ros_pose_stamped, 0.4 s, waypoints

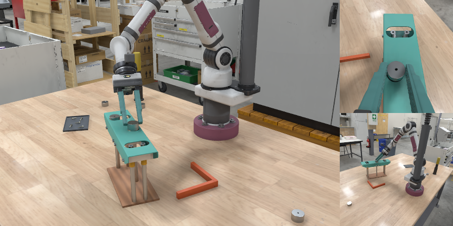R 444 79 199, 35 61 -71, 87 -50 0, 30. Camera 1021 874 600, -62 -69 -36, -74 67 -2
pose: {position: {x: 0.4438, y: 0.0786, z: 0.1988}, orientation: {x: -0.800, y: -0.464, z: -0.329, w: 0.192}}
gripper: {position: 0.0300}

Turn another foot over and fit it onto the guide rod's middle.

pose: {position: {x: 0.4437, y: 0.0783, z: 0.1939}, orientation: {x: -0.800, y: -0.464, z: -0.328, w: 0.192}}
gripper: {position: 0.0000}
